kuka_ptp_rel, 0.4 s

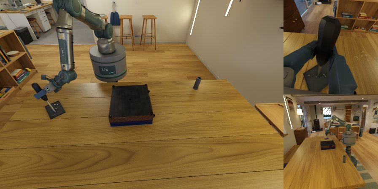R joints 18 52 105 -94 54 -14, 542 -372 892, 2 -85 -53, -98 10 -20, 31. Torso joints 208. Base. Camera 1224 226 1467, -74 7 -67, 7 100 2

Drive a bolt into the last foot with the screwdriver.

PTP_REL {A1 -1.28, A2 3.11, A3 -8.70, A4 16.38, A5 7.08, A6 -5.84}
GRIP(0.4)
